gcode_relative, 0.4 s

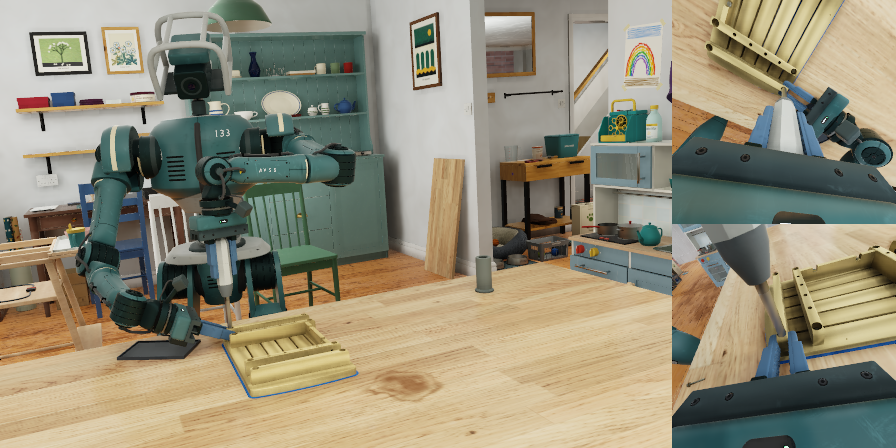R 479 50 30, -21 88 -43, 97 23 0, 13. L 474 56 166, 1 -1 -100, 50 -87 1, 30. Base. Camera 1716 162 447, -98 11 -16, 12 99 -8

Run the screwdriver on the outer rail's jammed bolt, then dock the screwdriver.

T1 G91 G1 X0.0 Y0.0 Z0.0 A0.0 B0.0 C0.0 S0.0
T2 G91 G1 X0.0 Y0.0 Z0.0 A0.0 B0.0 C0.0 S0.0
